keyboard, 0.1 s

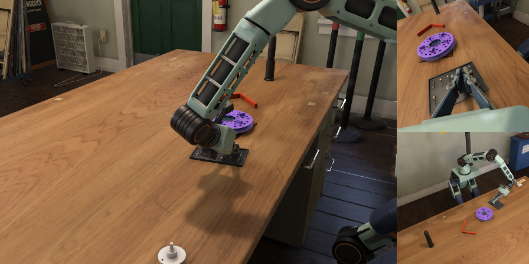R 95 484 931, 39 58 72, 88 0 -47, 6. Base. Camera 509, 0 42 91, 100 -1 0

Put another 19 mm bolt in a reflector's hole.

> d1 r8 w2 x1
